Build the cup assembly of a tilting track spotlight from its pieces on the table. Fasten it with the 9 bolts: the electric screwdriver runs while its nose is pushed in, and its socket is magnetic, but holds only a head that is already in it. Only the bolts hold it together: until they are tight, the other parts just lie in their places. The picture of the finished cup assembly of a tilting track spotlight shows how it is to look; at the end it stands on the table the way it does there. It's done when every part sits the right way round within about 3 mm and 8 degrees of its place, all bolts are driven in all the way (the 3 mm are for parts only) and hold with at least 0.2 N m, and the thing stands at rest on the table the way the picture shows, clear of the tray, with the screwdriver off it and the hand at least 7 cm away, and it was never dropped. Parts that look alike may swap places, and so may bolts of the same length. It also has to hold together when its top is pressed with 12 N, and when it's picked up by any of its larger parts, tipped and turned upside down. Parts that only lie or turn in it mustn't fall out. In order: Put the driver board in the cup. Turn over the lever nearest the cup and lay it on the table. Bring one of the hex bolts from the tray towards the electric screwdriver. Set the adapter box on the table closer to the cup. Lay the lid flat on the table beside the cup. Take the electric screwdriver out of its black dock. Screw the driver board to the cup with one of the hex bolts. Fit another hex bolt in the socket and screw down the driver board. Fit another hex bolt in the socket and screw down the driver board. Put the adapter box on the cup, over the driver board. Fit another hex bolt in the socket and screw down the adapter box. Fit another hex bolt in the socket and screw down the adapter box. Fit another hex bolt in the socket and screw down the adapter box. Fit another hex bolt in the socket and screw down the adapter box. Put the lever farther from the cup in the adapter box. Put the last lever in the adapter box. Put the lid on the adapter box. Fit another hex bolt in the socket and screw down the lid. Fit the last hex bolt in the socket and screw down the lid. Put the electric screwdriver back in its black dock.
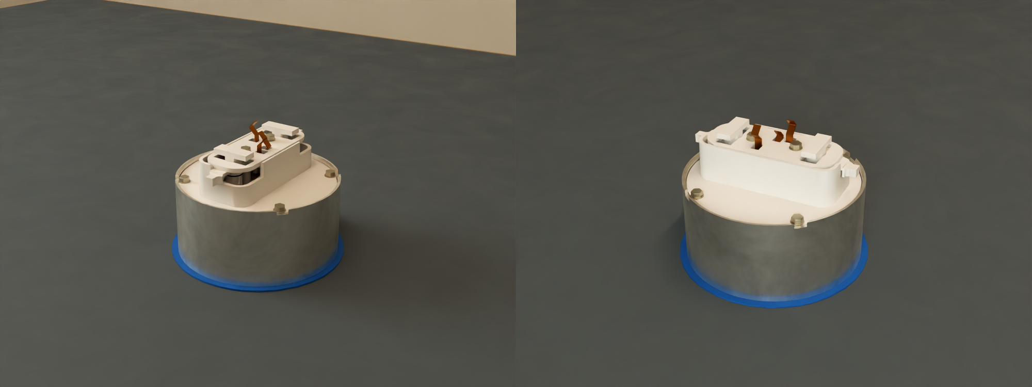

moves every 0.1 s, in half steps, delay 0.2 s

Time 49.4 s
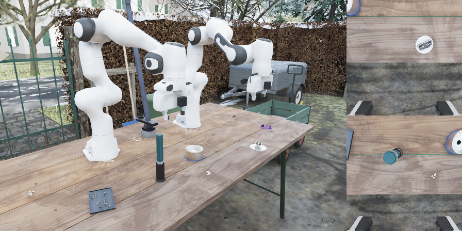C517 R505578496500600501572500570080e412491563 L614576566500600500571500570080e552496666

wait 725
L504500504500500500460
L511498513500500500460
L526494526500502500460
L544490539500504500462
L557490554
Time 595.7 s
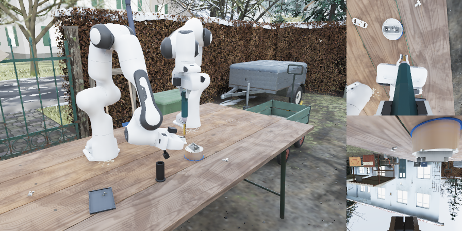C517 R516620536590523537462500593002e434498546 L516567536500600499545499411028e535499655

L500504500
L500504500
L500504500
L500504500
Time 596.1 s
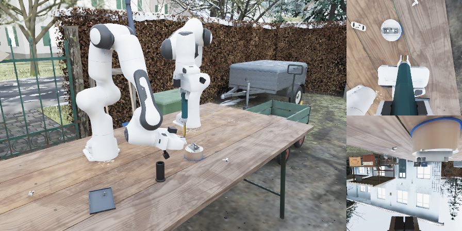C517 R517620536590523537462500593002e434498546 L517568537500600499542499409028e535499655

L500502500
hold
hold
hold
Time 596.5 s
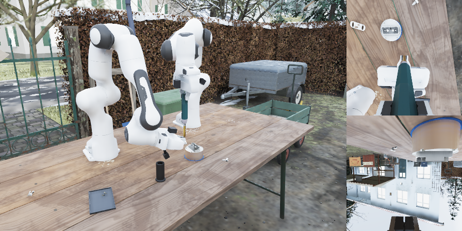C517 R517620536590523537462500593002e435498546 L516569537499600499542499409028e535499655

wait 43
R500500500500500500515
R500500500500500500508
hold
hold
hold
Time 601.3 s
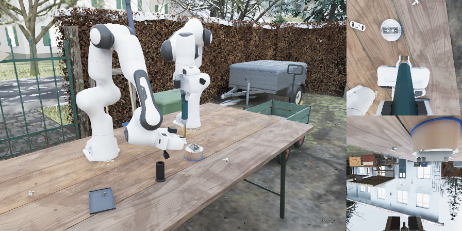C517 R517620536590523537462500593013e435498546 L517569537500600499542499409028e535499654

L500496500
R498500498
R492498496 L504494502
R483494491502500500508 L509494509
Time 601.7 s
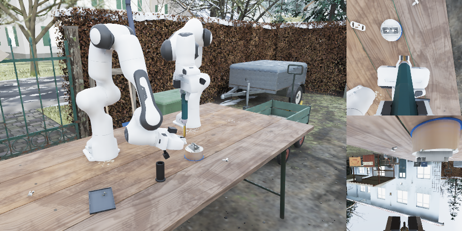C517 R516620536590523537462500593009e434498546 L517569537500600499542499409028e535499654

R469488478506502504500 L519500517
R454484465513506509500 L530508526
R443480452523508515500 L548522539
R435478442529512520500 L561530548
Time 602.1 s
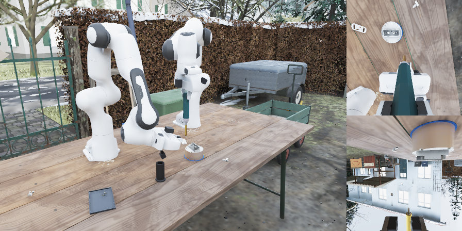C517 R510617532590524536465494593017e429496547 L520569540500600499542499409028e535498658

R428474431535514524500 L567538552
R422472427540516527500 L565542550
R418474427542520527500 L557548546
R416478431540520527500 L548548541
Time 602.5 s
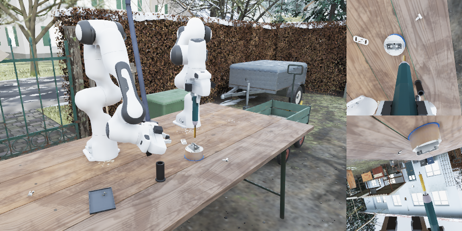C517 R495612518589530534478465591017e417493550 L534578551499600499542499409028e536494667

R414480437540522527500 L534550532
R413480441542522527500 L523548521
R411486444542524527500 L509542513
R409490444542526529500e465500510 L502532504
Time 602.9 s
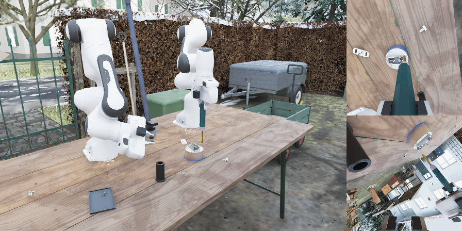C517 R476607504588538530502435576017e406492555 L542589558499600499542499409028e537494669

R409496444542526527500 L498520500500502500500
R409498446542528527500 L498512498
R407502448544530527500
R405504448543530525500
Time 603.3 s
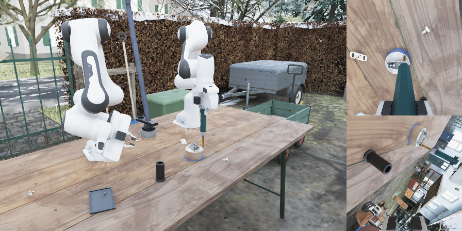C517 R457606492585546526529418549017e401492556 L542594558499600499541499409028e537494667

R401508450543530525500
R397512452543532525500
R396516460541534525500
R396520466541534523500
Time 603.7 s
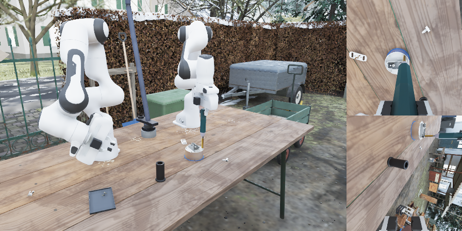C517 R436608481582553522552415511017e400492552 L542594558499600499541499409028e537494667

R398524468539536522500
R398530470539536522500
R400530472537536520500
R399532476537538520500
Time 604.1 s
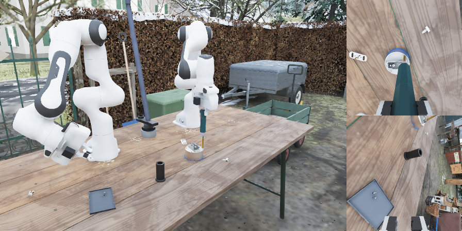C517 R414612474577561518563428471017e401494544 L542594558499600499541499409028e537494667

R399540480535538518500
R399550486535538518500
R398550492533538518500
R398546496531538518500
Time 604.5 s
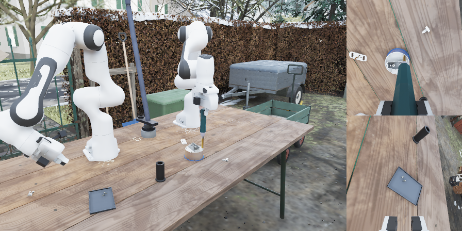C517 R392621470573567514559450436017e402499530 L542594558499600499541499409028e537494667

R400546498529538516500
R404550498529538514500
R408556498527538514500
R412562497525538514500
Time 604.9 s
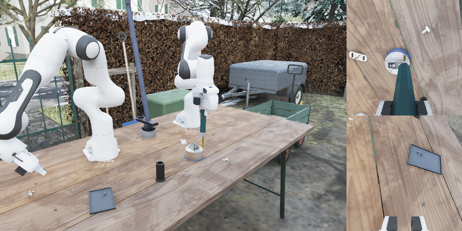C517 R370631469568573510541474413017e401507516 L542594558499600499541499409028e537494667

R420562497523536513500
R434556500519530511500
R458550503513522509500
R480544505508514504500e496534474
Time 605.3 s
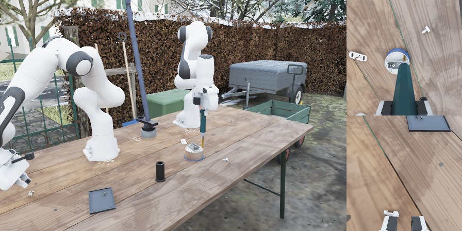C517 R353644469563577507518494402017e397519503 L542594558499600499541499409028e537494667

R502534504504506502500
R512522503
hold
R504504500
